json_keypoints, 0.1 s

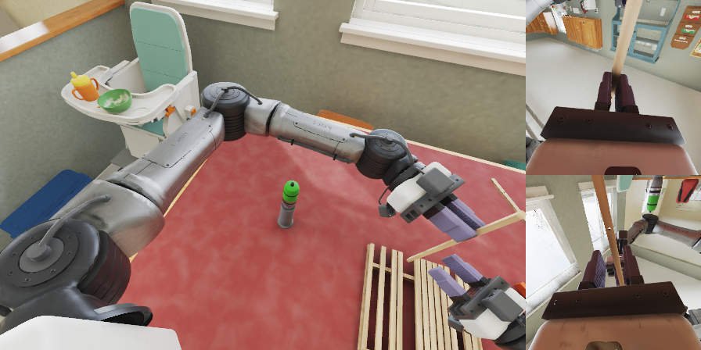R 560 -28 189, 0 100 -1, -99 0 -15, 30. L 538 17 318, -1 -100 -2, 99 -1 16, 10. Base. Head 58 54. Camera 198 62 651, 31 50 -81, 85 -52 0
{"right": {"points": [560.2, -148.5, 190.0, 584.3, -28.3, 192.9, 535.2, -28.6, 185.4]}, "left": {"points": [538.9, 137.2, 320.4, 553.2, 17.1, 320.0, 523.4, 17.3, 315.2]}, "base": [0.0, 0.0, 0.000], "head": [1.021, 0.943]}

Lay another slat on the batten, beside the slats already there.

{"right": {"points": [559.4, -148.2, 190.2, 583.8, -28.2, 193.0, 534.7, -28.3, 185.5]}, "left": {"points": [539.6, 129.1, 321.3, 548.8, 9.1, 323.1, 529.0, 9.2, 320.1]}, "base": [0.1, 0.0, 0.000]}
